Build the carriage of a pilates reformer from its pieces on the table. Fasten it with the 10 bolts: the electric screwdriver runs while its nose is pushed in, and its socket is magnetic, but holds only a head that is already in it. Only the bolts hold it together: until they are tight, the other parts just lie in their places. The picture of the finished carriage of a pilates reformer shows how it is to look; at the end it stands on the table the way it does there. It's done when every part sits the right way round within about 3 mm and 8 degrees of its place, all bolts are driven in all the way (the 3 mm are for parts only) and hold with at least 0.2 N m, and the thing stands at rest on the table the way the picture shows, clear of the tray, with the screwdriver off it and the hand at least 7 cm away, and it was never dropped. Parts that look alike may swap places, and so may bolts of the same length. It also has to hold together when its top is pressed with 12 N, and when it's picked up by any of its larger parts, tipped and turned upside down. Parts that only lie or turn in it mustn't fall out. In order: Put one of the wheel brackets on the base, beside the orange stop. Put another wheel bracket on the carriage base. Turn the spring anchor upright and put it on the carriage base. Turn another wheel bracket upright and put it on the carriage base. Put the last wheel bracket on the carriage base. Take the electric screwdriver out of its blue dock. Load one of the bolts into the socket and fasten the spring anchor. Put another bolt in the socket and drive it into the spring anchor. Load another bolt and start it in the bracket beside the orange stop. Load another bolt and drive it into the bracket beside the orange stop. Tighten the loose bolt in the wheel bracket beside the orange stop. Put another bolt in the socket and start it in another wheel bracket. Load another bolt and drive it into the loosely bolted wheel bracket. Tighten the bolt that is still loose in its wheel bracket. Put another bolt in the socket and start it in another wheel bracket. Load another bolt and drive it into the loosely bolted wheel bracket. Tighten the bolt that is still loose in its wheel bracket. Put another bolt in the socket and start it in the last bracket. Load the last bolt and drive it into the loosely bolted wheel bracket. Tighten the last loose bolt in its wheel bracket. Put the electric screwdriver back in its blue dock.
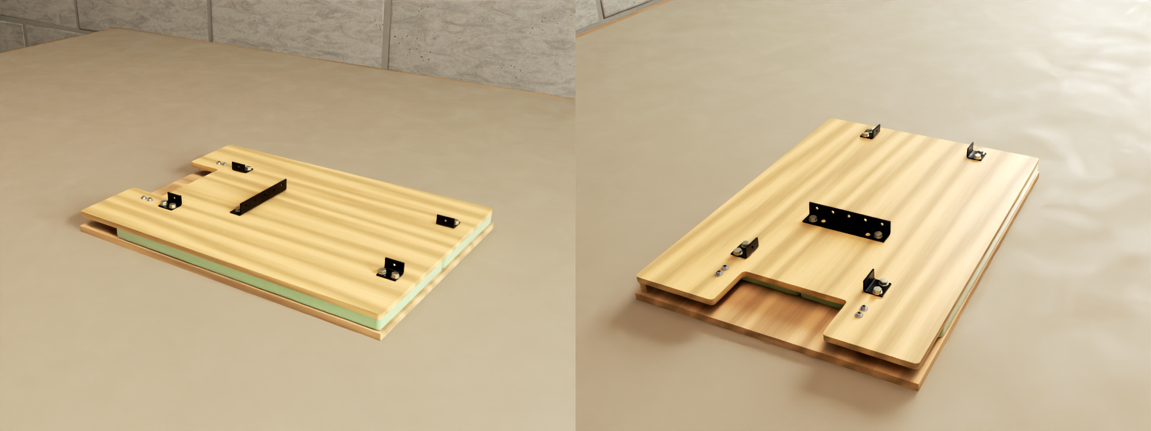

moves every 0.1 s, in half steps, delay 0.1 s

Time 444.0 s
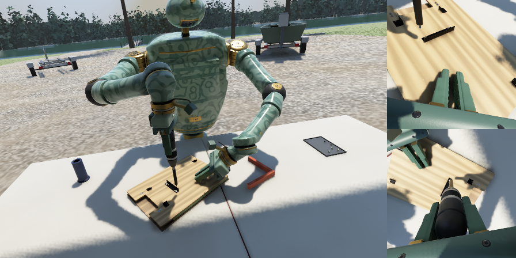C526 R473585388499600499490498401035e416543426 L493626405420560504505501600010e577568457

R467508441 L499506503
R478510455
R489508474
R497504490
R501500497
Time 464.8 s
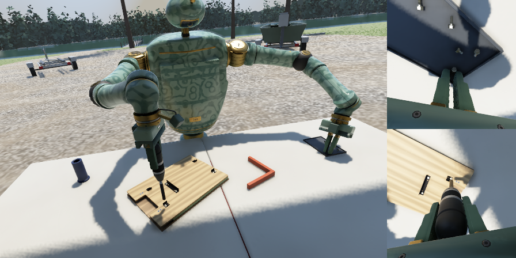C526 R466586375499600498490498401035e419545426 L631631438470593479560501420008e627547512

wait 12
L499500503500500500497
hold
L499500503500500500504
L500500500500500500497
L500500500
hold
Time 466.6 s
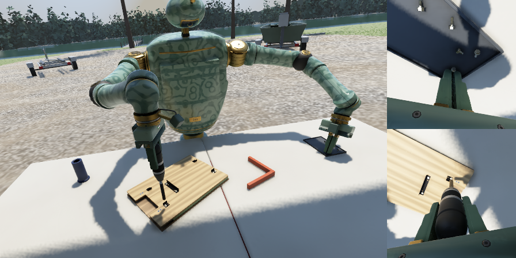C526 R466586375499600498490498401035e419545426 L631631438470593479560501420003e627547512

L498500501500500500508
hold
hold
hold
hold
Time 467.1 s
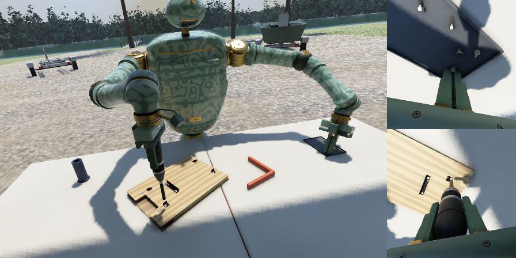C526 R466586375499600498490498401035e419545426 L631631438470593479560501420003e627547512

hold
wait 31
L500496500500500500490
L500492500
L498484501500498500500
L495476503499496498500
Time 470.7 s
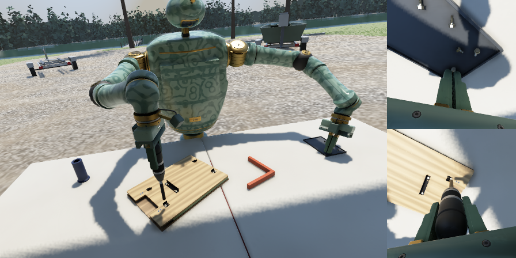C526 R466586375499600498490498401035e419545426 L631631438470593480560501420002e627547512

L485472502502490496500
L468474501508482493500
R500496504 L449482501512470488500
R503496512 L432492504517458485500
R510494524500504500500 L418498507523450484500
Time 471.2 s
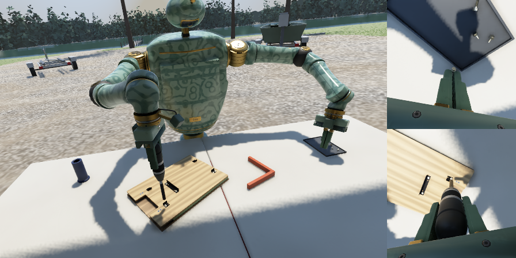C526 R466586375499600498490498401035e419545426 L625625438479596480571501430002e628543516

R521494543500508500500 L412498509525446487500
R531490559500510500500 L412498509526444489500
R537486573500514500500 L412498509529444490500
R540484581502516499500 L412496509530444491500
R541486583502516499500 L407496509530444496500
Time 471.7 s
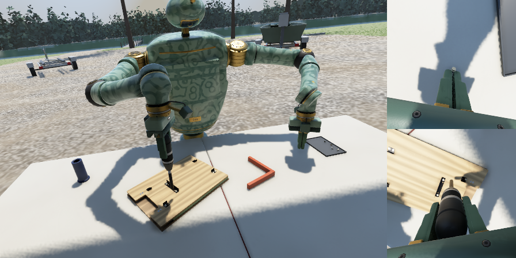C526 R473585388499600497482497402035e415543426 L602625440498600498596502472002e627546507

R542488585502516499500 L405496509531444500500e473508421
R544486588502516499500 L401496511533444504500
R545484585502514499500e520482495 L403496510532444506500
R546486584500516500500 L400500509528444508500
R545486585500516500500 L397500508528444511500
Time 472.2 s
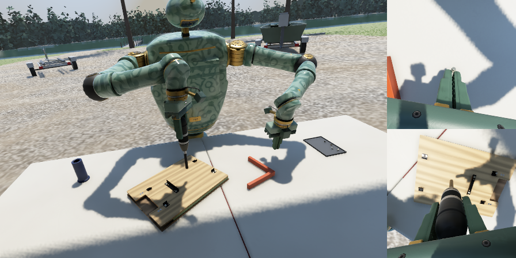C526 R485582411499600497467497405035e416538426 L576624443492597525597501525002e619548487

R542484585500516500500 L396496507525444515500
R543486586502516499500 L394494503523442519500
R544490584502514499500 L395496500522444522500
R544492574500514500500e553482498 L397496499521444523500
R544494562500512500500 L397494499517442525500
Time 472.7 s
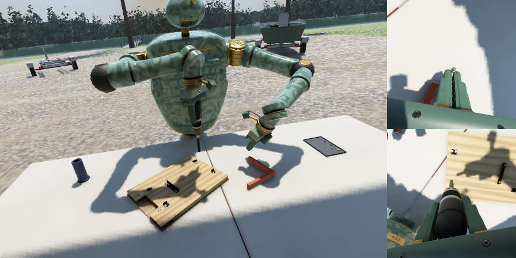C526 R497579433499600497454497411035e426530424 L548623444463586536571501570002e612553477

R540498546500508500500 L395494500515442528500
R534502529 L396494498511442530500
R526502512502502499500 L403492493508446528500
R516500504 L415494495504452526500
R508498502 L433494494501462521500
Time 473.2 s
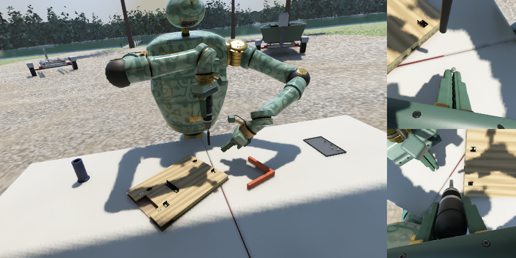C526 R507580444498600498448497415035e438528424 L519622444430568520527500596002e609562478

L456496494499474514500
L477498497499484510500
L490500499
hold
hold
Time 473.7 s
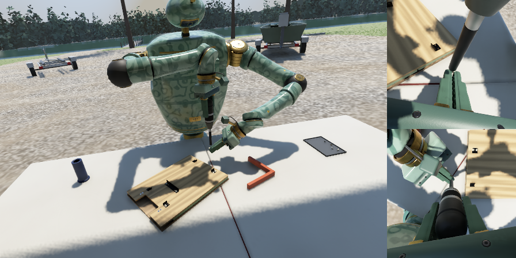C526 R508580444498600498448497415035e439528425 L508621443419559504506501600002e608567481

hold
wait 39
L501498502500500496500
L501498502500498488500
L500498500499500479500
L502498499499500475500
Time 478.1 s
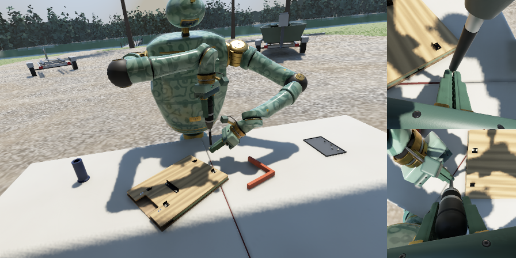C526 R508580444498600498448497415035e439528425 L509621443422562503505501600002e608565480

L502496499498500478500
L503496501500500484500
L501498502499500491500
hold
hold
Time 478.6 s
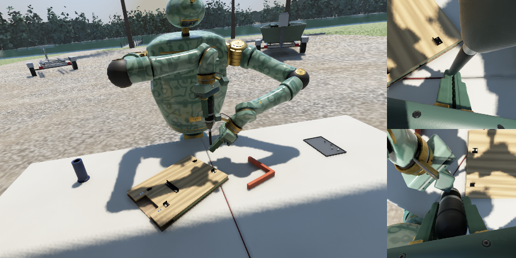C526 R508580444498600498448497415035e439528425 L509621443433574503505501600002e606560474

hold
hold
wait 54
R498498501 L500500500500500504500
R496496500 L500500500501500509500
R493496500 L498500501499500514500
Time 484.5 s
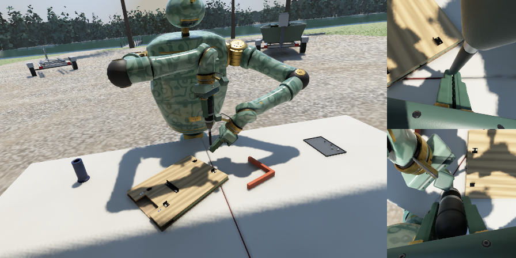C526 R508580444498600498448497415035e439528425 L509621443432573503505501600002e607560474

R490498499 L498500504500500519500
R490498499 L499500503501500521500
R493498500 L500500500501500518500
R494498501 L497498499501500513500
R494498501 L498500501500500507500
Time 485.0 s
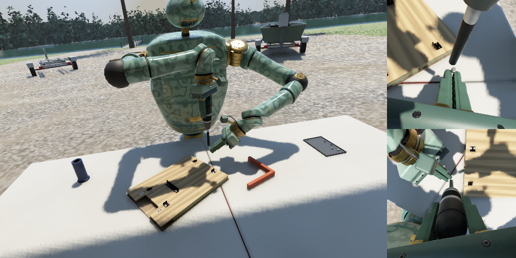C526 R506580443498600498448497415035e437528424 L509621443421561504505501600002e608565480

hold
hold
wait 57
R501498502
R502500503
R503504505
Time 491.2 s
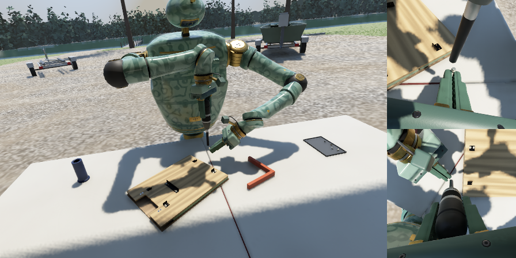C526 R506580443498600498448497415035e436528424 L509621443420560503505501600002e609566481

R503508505
R503510505
R502508503 L500496500
R502504503
R500502504
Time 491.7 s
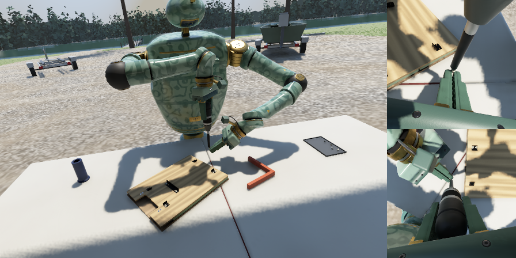C526 R507583444498600498448497415035e438530424 L509621443420560503505501600002e609566481

R499502503 L499500503
hold
R501500502
hold
hold
